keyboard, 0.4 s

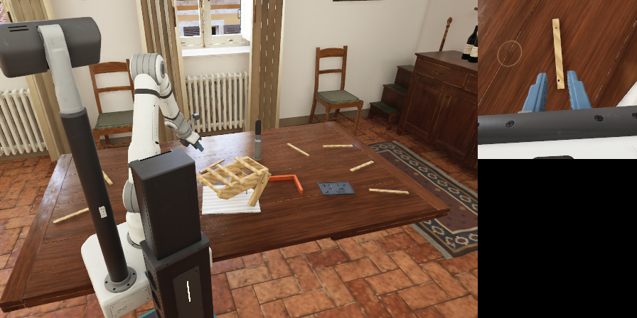R -197 731 1359, 37 83 41, 75 0 -66, 26. Base. Camera 874, 0 50 86, 100 0 0

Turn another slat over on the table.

> a1 f24 s3 i5 l4
